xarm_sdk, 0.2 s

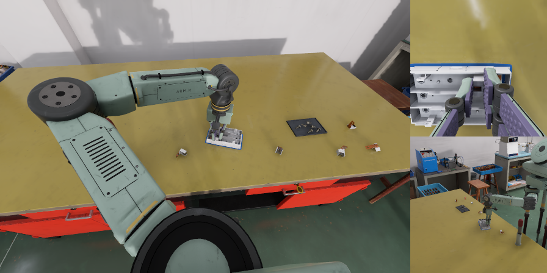R 646 -105 51, 1 0 -100, 34 94 1, 12. Base. Camera 232 -8 553, 63 -7 -77, -11 -99 0
arm.set_servo_cartesian([645.7, -105.4, 50.7, 179.6, 0.3, 159.8])
arm.set_gripper_position(84)
base.move(0.0, 0.0, 0.0)

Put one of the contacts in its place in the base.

arm.set_servo_cartesian([645.8, -104.4, 50.7, 179.6, 0.3, 159.8])
arm.set_gripper_position(190)
